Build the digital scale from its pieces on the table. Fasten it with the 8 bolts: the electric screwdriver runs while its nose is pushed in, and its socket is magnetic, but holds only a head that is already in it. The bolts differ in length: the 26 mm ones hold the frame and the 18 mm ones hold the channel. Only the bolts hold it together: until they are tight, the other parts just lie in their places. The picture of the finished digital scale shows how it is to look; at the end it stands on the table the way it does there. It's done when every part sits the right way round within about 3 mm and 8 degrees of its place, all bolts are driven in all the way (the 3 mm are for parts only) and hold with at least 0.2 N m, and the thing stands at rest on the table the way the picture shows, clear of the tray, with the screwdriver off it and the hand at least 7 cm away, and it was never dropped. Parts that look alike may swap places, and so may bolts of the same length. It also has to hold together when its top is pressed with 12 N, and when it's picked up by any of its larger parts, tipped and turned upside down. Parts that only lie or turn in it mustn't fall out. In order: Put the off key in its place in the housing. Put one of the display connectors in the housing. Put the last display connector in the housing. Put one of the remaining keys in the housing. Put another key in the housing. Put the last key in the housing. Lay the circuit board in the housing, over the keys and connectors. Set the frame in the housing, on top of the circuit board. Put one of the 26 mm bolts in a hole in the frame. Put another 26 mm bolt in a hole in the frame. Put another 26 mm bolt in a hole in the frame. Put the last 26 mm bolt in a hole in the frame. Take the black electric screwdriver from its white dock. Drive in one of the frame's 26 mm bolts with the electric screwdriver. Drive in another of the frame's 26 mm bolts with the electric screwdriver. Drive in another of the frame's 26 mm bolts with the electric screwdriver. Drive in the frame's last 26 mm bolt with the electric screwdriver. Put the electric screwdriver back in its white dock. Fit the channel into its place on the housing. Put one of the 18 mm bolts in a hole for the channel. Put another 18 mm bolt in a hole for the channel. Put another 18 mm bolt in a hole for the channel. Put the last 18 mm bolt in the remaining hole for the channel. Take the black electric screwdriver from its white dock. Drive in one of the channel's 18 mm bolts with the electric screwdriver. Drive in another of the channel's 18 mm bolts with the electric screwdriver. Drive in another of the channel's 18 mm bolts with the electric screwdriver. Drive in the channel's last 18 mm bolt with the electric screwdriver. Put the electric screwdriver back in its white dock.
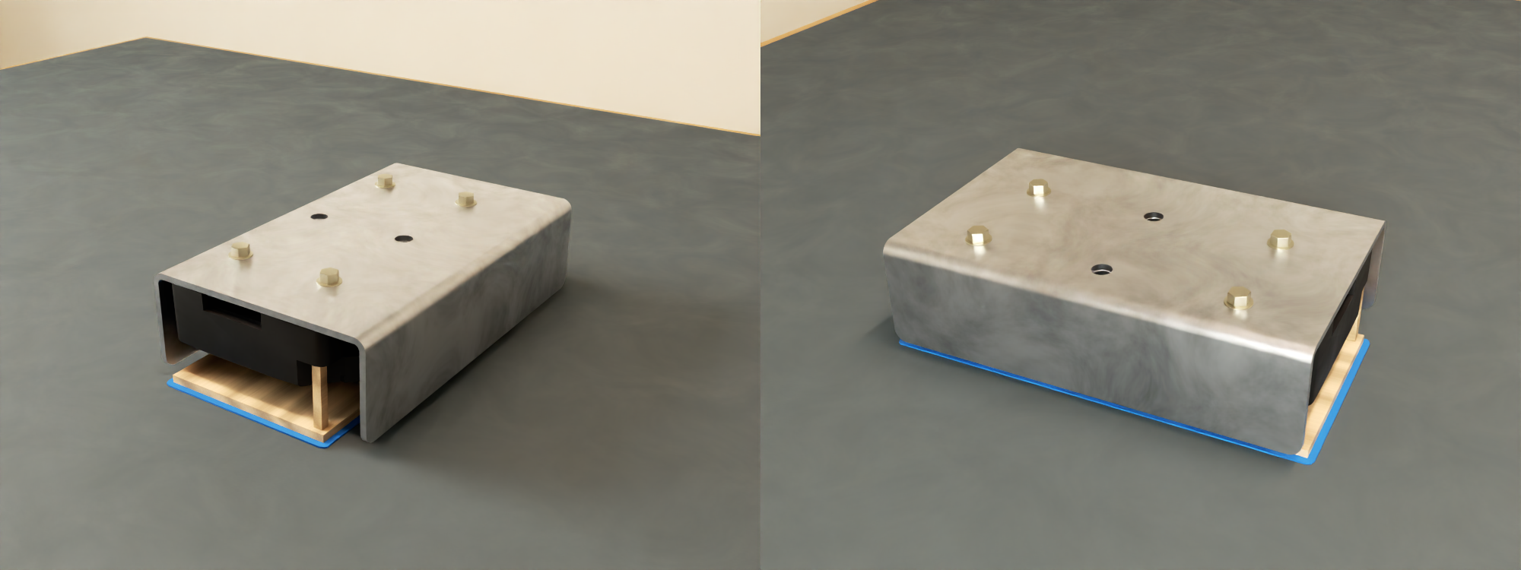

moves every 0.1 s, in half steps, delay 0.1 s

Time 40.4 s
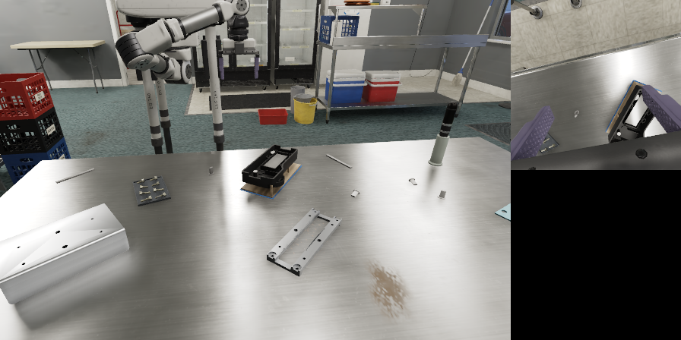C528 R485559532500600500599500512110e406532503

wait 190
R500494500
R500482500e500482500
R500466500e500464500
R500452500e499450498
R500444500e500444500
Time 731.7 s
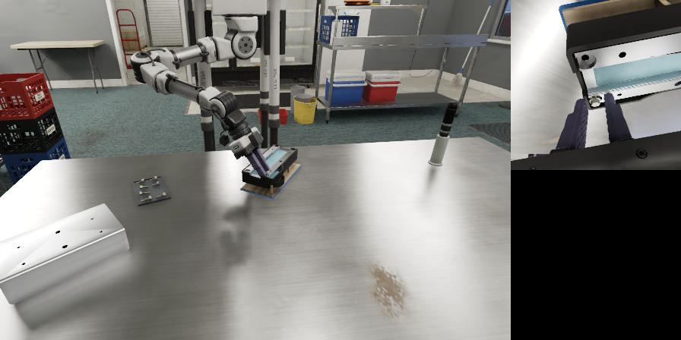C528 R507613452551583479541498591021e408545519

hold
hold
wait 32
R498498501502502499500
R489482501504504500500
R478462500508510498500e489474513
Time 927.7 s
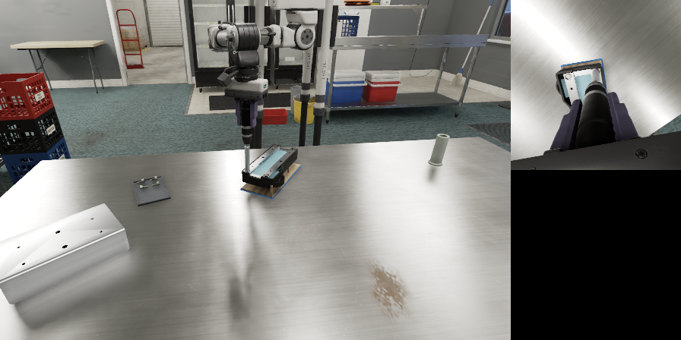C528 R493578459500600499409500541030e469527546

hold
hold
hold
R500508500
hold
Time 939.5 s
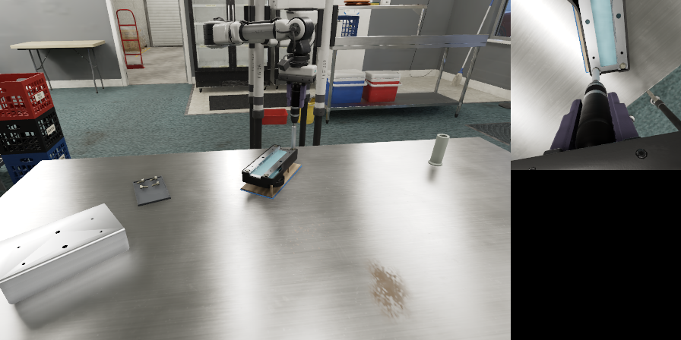C528 R533576498499600500409500541030e464525556

hold
R500504500
hold
R500506500
R500508500
R500508500
R499508498
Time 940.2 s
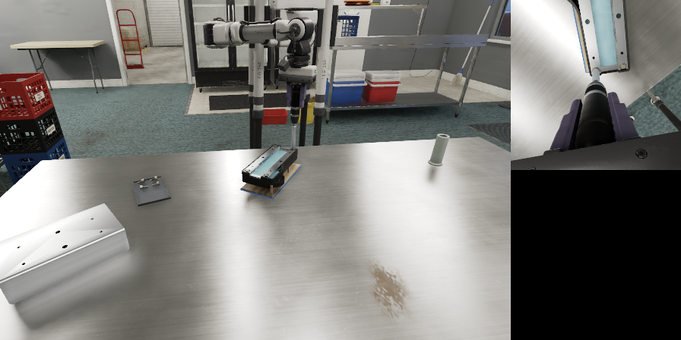C528 R533576498499600500409500541030e464525556

R500510500
hold
R500510500
R500510500500500500500
R500508500
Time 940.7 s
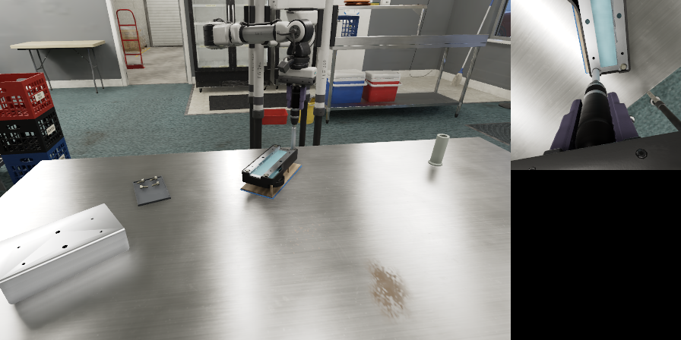C528 R533577498499600499409500541030e464526556

R500508500
R500510500
hold
R500508500
R502508499
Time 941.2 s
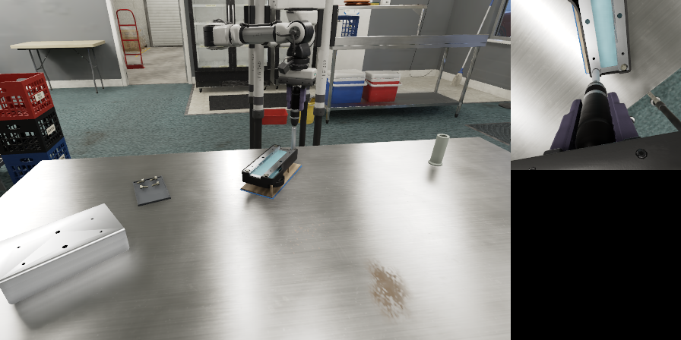C528 R533578498499600499409500541030e464526556

hold
hold
R500508500
R500510500
hold
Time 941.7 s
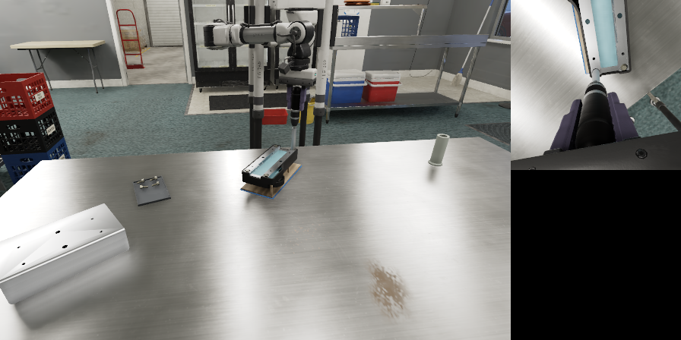C528 R533578498499600499409499541030e464526556

hold
hold
R500508500
R500510500
hold
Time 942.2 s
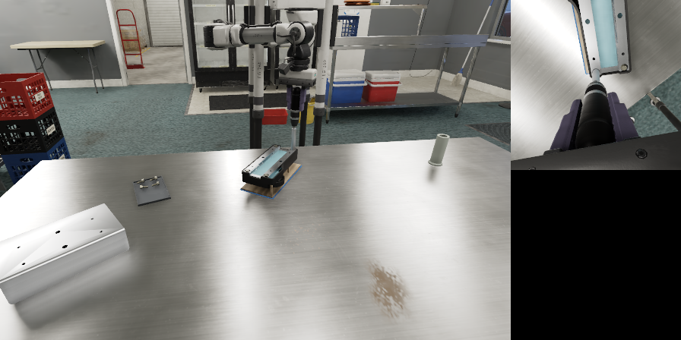C528 R533578498499600499409500541030e464527556

hold
hold
hold
R500508500
hold
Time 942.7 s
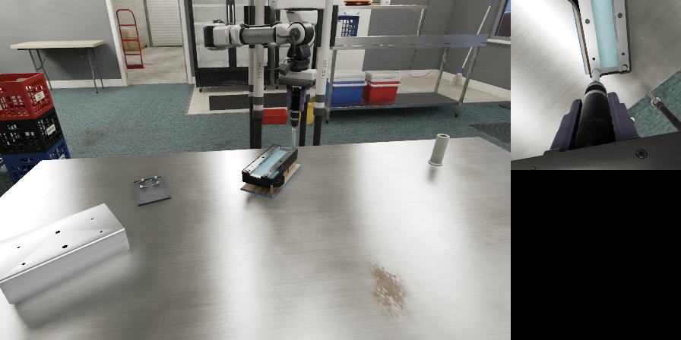C528 R533579498499600499409500541030e464527556

hold
R500508500
hold
R500510500
hold
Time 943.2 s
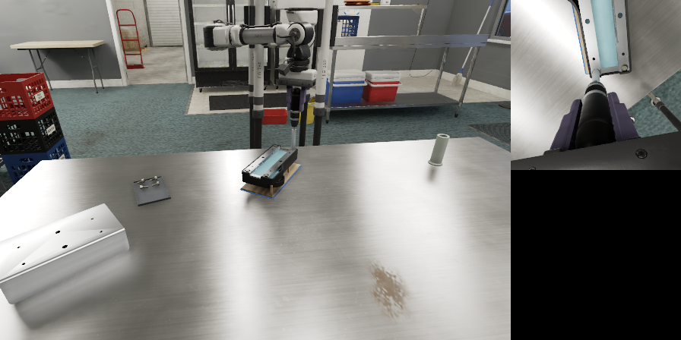C528 R533579498499600499409500541030e464527556

hold
hold
hold
hold
R500508500
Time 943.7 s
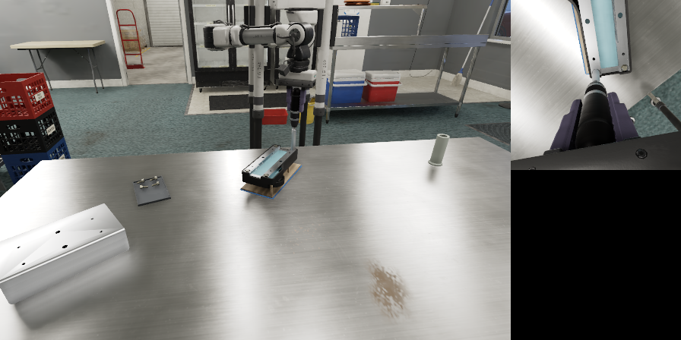C528 R533579498499600499409500541030e464527556

hold
hold
hold
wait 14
R500504500
R503482501e502484499
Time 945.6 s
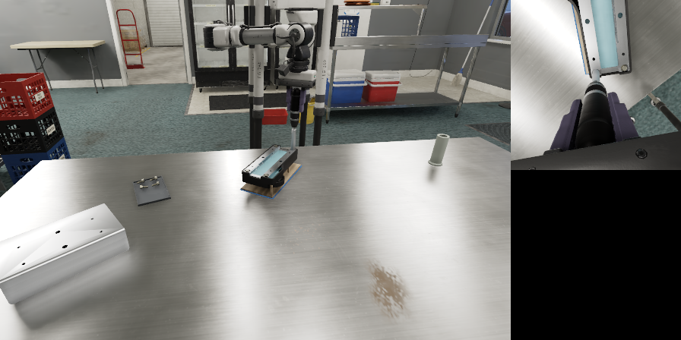C528 R533579498499600499409500541030e464527556

R503456501
R502434504
R502418504e504456498
R519412502
R543410500
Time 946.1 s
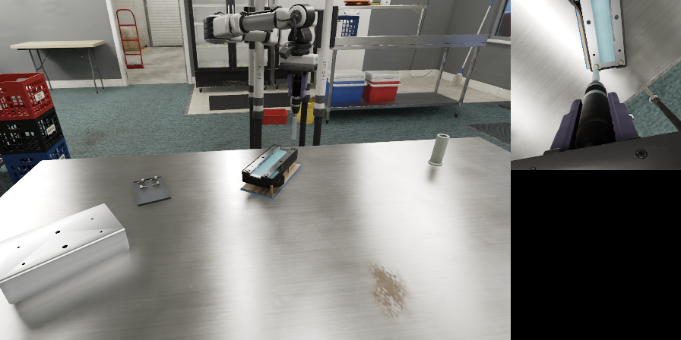C528 R534562499499600499409500541030e465518555

R575434502e538452447
R598458503
R610478504e561466426
R612488503
R612494503e572474426
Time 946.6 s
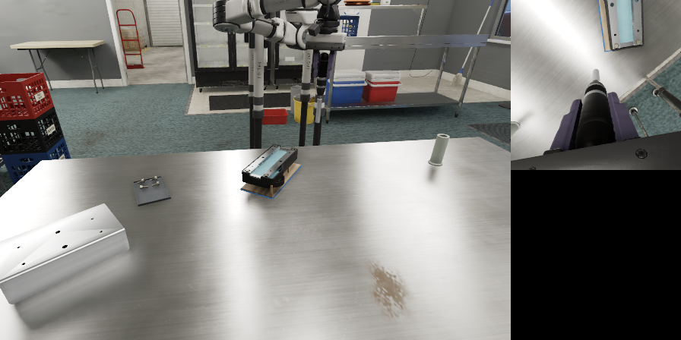C528 R558552499499600500409499541030e478508538

R614496502
R615498501e587478432
R614498502
R612496503e593482445
R611498505
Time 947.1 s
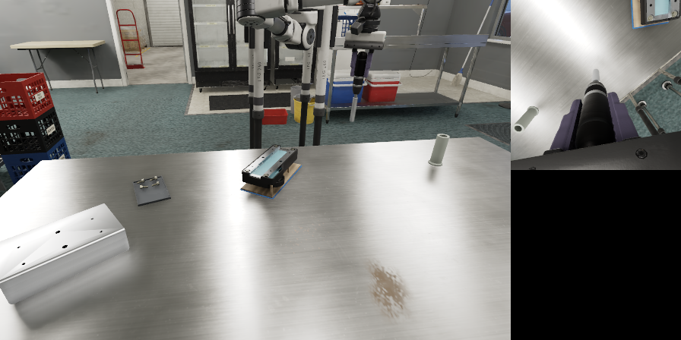C528 R588552500499600500409499541030e501503521

R611498505e599486456
R612498503
R613498500e605490468
R614500502
R615500501e612496480
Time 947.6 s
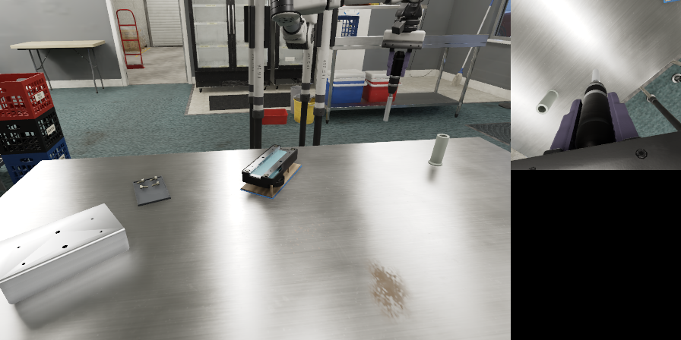C528 R617552501499600500409499541030e528500511

R616504503
R616508503e613504493
R615512504
R612518503e611514505
R608524505
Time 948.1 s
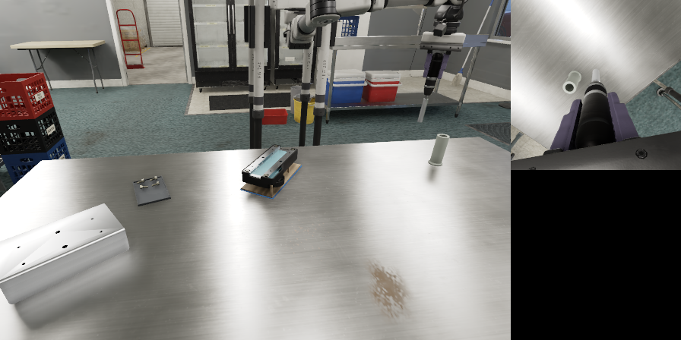C528 R647555502499600500409499541030e558503509

R599530505e596522516
R583534504
R554532499
R527528500
R508518498
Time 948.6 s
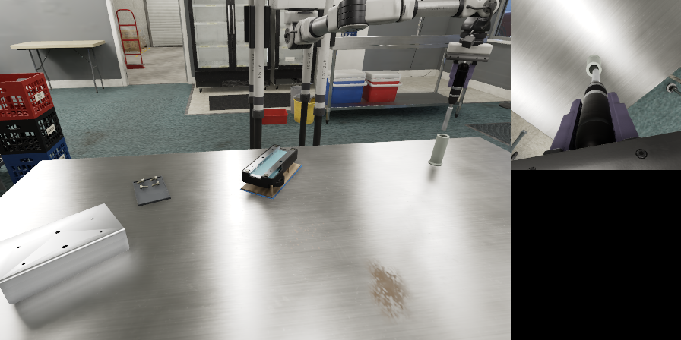C528 R665563502499600500409499541030e576509513

R502510499
R499504498
hold
hold
R498498501
hold
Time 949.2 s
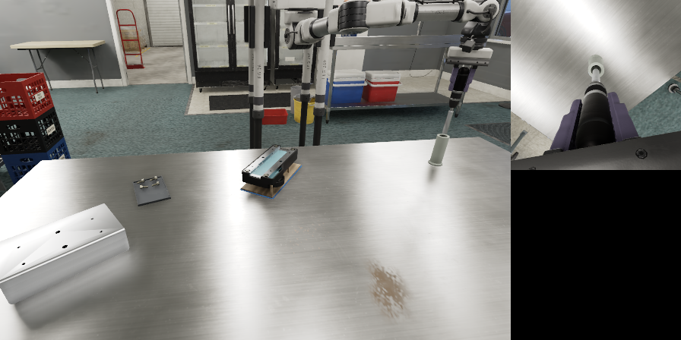C528 R665564502499600500409499541030e576510512

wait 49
R500506500
R499514498e500500500
R499526498
R499536498
R498552501
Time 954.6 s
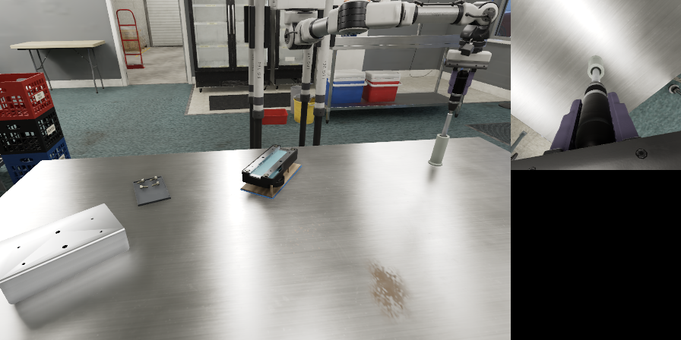C528 R665568502499600500409499541030e576512512

R500564500
R500572500e500532496
R500570500
R498558501
R498542501
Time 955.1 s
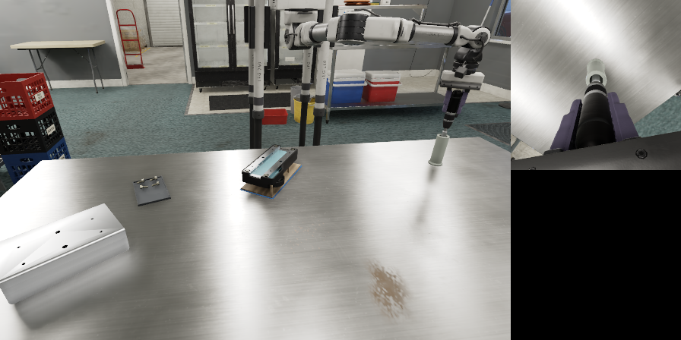C528 R665586502499600500409499541030e576520511

R499528498
R500516500
R500508500
R500504500
R500502500
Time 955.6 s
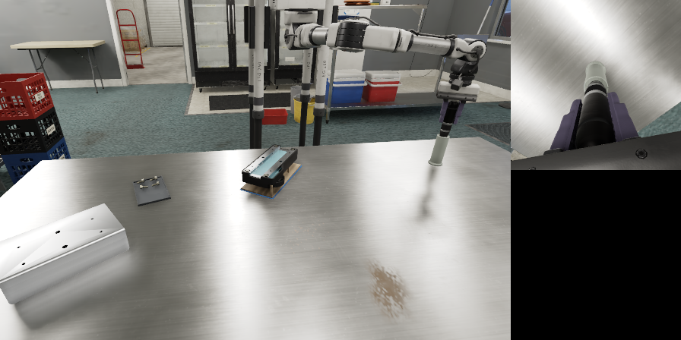C528 R665592502499600500409499541030e576523510

hold
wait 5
R500500500500500500517
Re500492500
hold
hold
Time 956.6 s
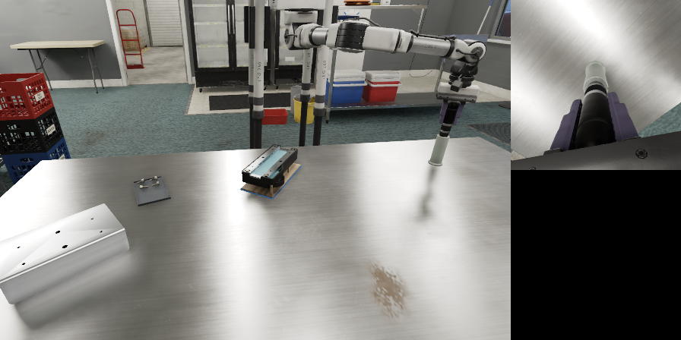C528 R665592502499600500409499541040e576522510

hold
hold
hold
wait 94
R499482498
R499456498
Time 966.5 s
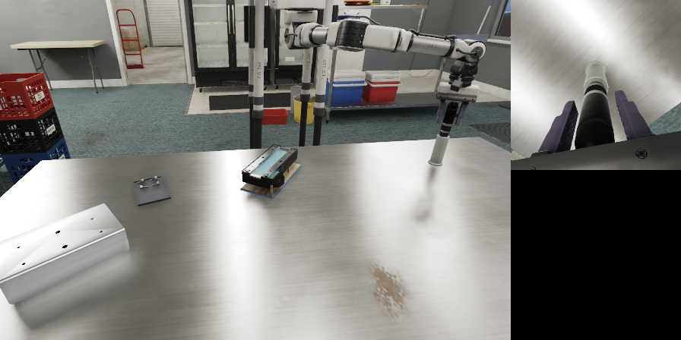C528 R665592502499600500409499541047e576522510

R499432498
R497424499e496458505
R497420499
R498420501
R486422498500502500500
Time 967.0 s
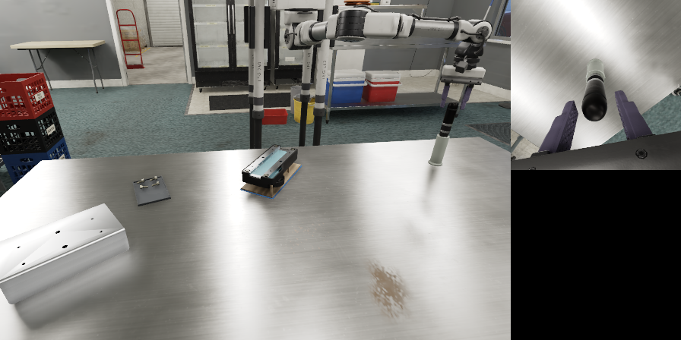C528 R665574502499600500409500541047e575513511

R466426491500502500474e467458497
R440444479500504500500
R416472469500506500500
R403494465500508500500e406490484
R398500465501508502500
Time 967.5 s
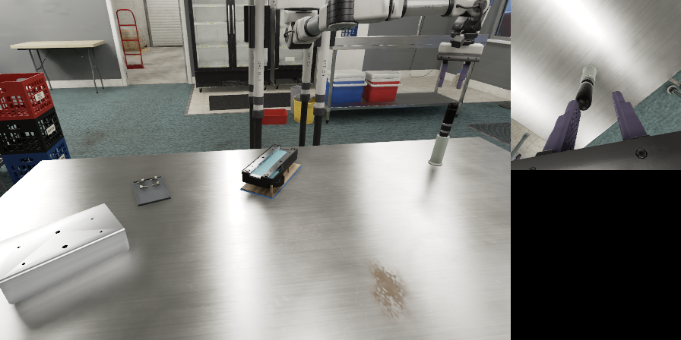C528 R651561497500600499410500544026e559506509

R398500468501506502500e404492493
R397500466500506500500
R396500464500506500500e403496505
R395502462501506502500
R395502462501508502500e412498512
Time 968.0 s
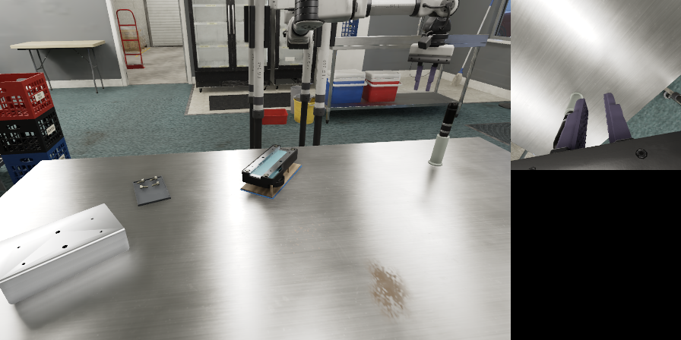C528 R624561488500600499413500550021e534505509

R397502461500508500500
R399504462500506500500e418502520
R400508464500506500500
R400518464501508502500e427508524
R400528464501508502500
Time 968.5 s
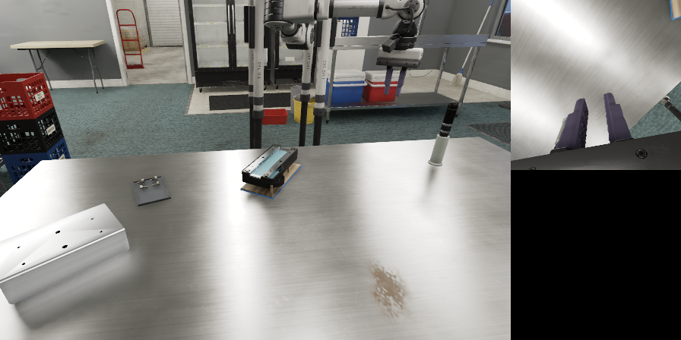C528 R597562478500600499417501555021e512506514

R403542465500508500500e434520525
R406552467500508500500
R412562469500508500500
R424568470500508500500e456534519
R432576472500508500500
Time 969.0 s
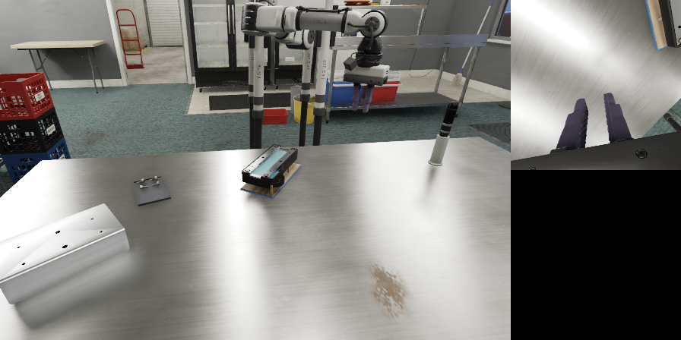C528 R573575470500600499421500561021e497514520

R436580477500508500500
R441584481500506500500e473542514
R445586481500506500500
R453580484498506501500
R462568488498506501500e488532506
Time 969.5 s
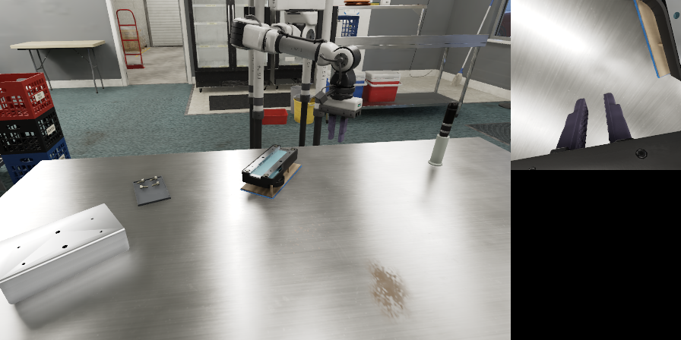C528 R557596464500600500425500566021e490526523

R476544492
R489520497
hold
hold
R500498500
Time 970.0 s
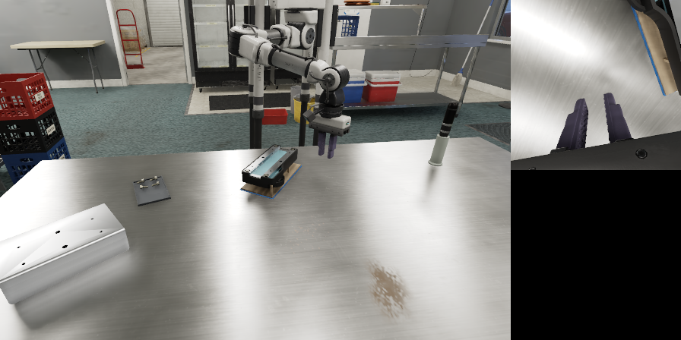C528 R553604463500600499426500567021e489528524

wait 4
B500499500
B501495500
B502491500
B504486500
B505481500
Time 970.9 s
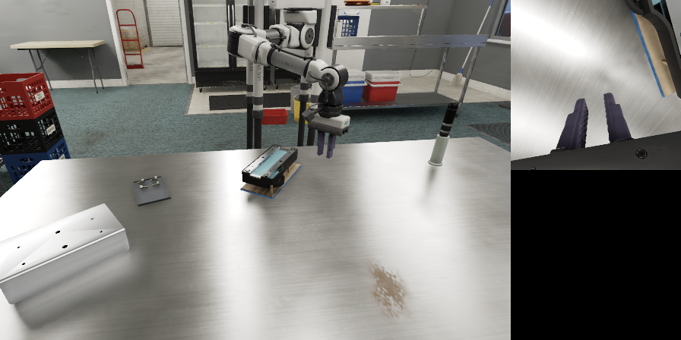C528 R551604462500600499426500567021e486528523

B506476500
B507472500
B508469500
B509466500
B509463500
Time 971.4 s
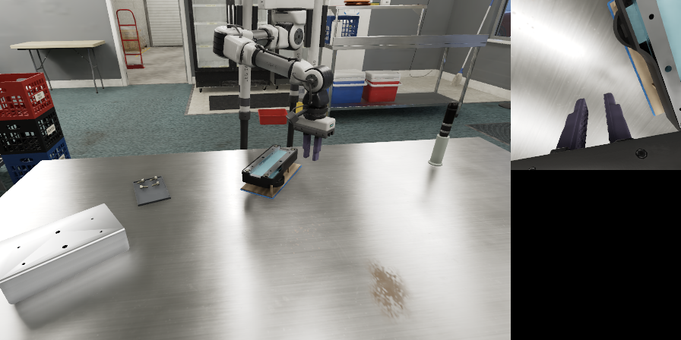C528 R538604457500600499426500567021e472528517

B510460499
B510458499
B511456500
B512455500
B512455500
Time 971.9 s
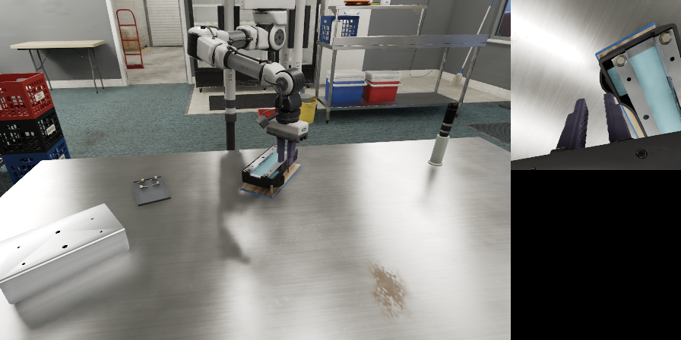C528 R517604449500600499426500568021e450528509

B511455500
B511455500
B511455500
B511457499
B510459500
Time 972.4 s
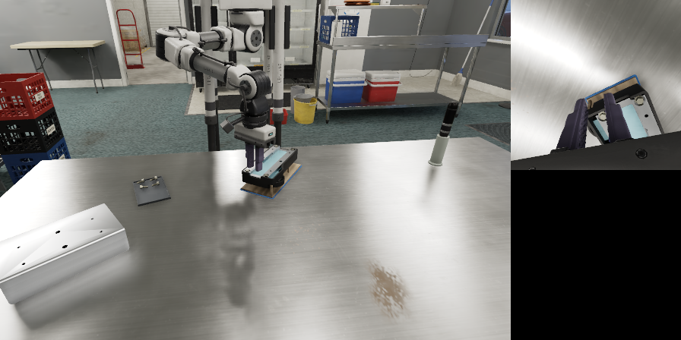C528 R494604440500600499426500568021e428528501

B510462500
B509465500
B508468499
B507471500
B506475500
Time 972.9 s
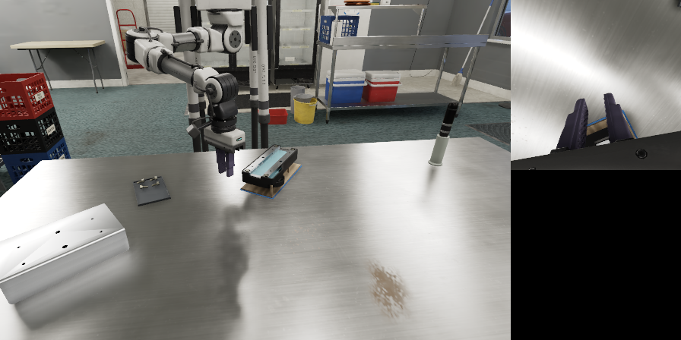C528 R476604433500600499426500568021e411528495

B505479500
B504484500
B503489500
B502494500
hold
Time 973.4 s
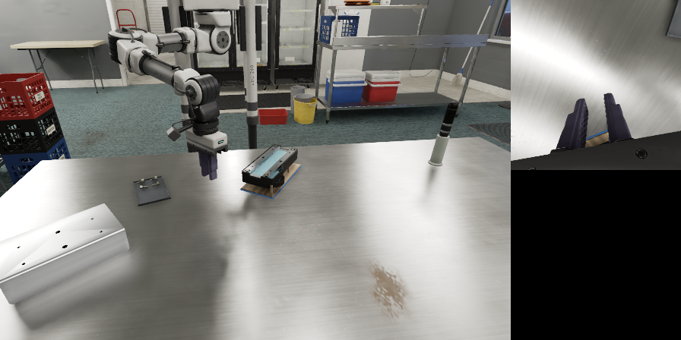C528 R467604430500600499426500568021e403528492

hold
hold
hold
hold
hold
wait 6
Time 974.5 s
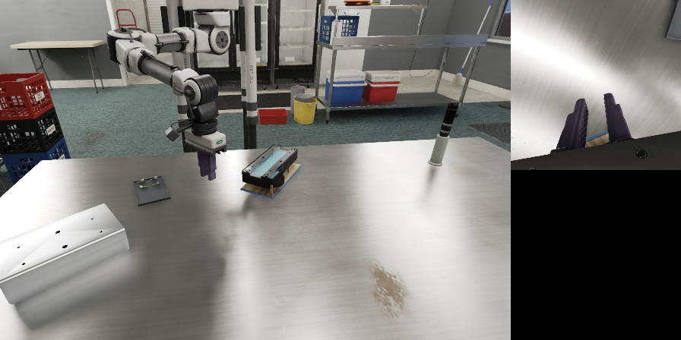C528 R467604430500600499426500568021e403528492

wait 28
R486492498497500504500
R461482495493502508500
R433476492489504513500
R410478488486504516500e466466534
R398482485482504518500
R396488486482504521500
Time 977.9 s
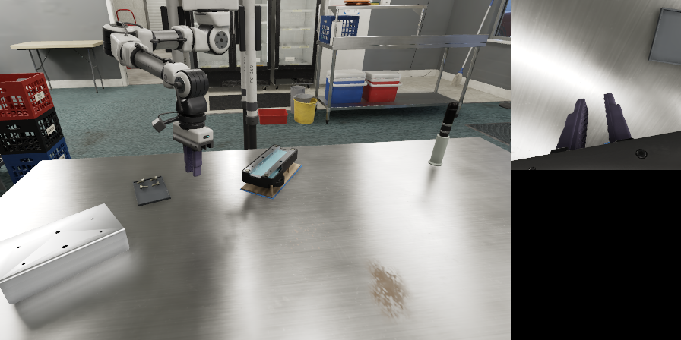C528 R452600428490599491428499569021e396522498

R396490486482504521500e467474537
R396496486482504521500
R397504484481504519500
R400516485481504519500e475494531
R404530484482504521500
